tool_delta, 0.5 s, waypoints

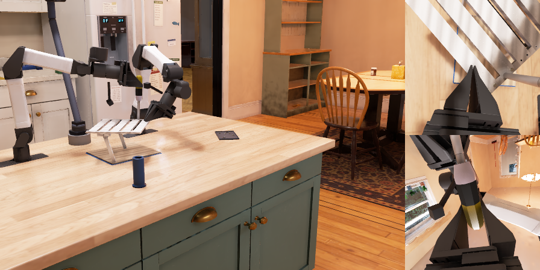R -266 266 1860, 95 14 29, -30 1 95, 27. L -235 399 1807, -48 80 -36, -59 1 80, 3. Camera 548, 0 25 97, 100 0 0

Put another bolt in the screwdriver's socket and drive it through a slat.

R496500498500499500490 L500500500
